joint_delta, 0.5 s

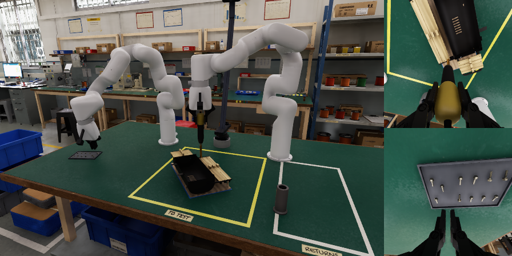R joints -11 18 -31 128 -4 45 -52, 363 -641 55, -25 -6 -97, 24 -97 -1, 8. L joints 32 -8 21 123 4 65 -108, 306 -21 243, -1 0 -100, 34 -94 -1, 35. Camera 1280 342 530, -88 -37 -30, -38 92 -2

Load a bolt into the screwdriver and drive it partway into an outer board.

R500500500500500500500501 L497495496475499529495465
